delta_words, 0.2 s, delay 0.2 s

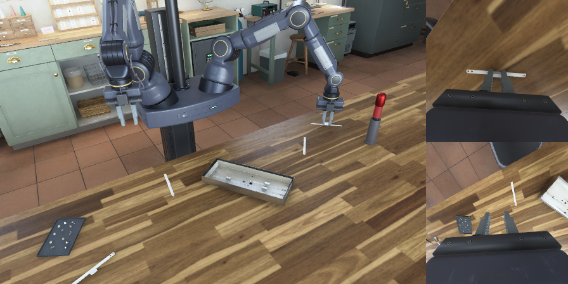R -302 467 901, -1 100 0, 99 1 15, 30. L 499 727 1292, 0 100 0, 96 0 -26, 17. Base. Camera 742, -3 53 85, 100 6 0

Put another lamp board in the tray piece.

R right 0 L left 10 up 51 near 9 close 4
